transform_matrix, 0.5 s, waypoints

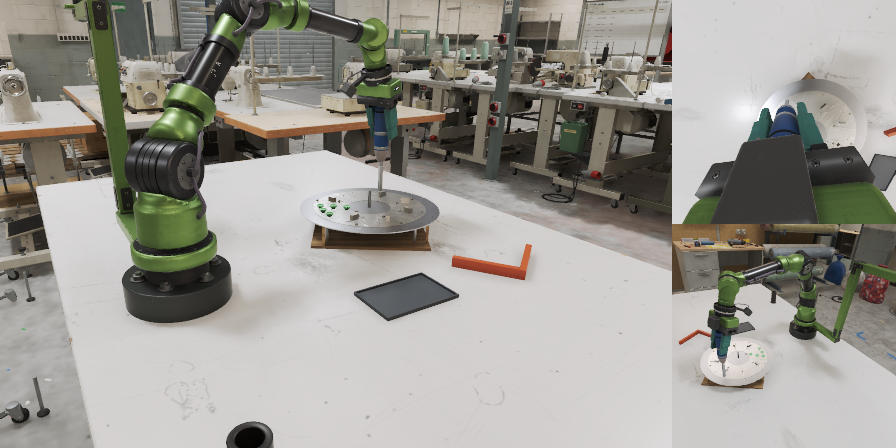R 548 171 199, 26 8 -96, 31 -95 0, 37. Camera -172 -743 401, 51 79 -35, 84 -54 1
matrix: 0.915 0.305 0.263 0.548 0.293 -0.952 0.085 0.171 0.276 0.000 -0.961 0.199; gripper: 0.037

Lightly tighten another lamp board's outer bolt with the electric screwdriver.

matrix: 0.915 0.305 0.263 0.547 0.293 -0.952 0.084 0.171 0.276 0.000 -0.961 0.201; gripper: 0.000
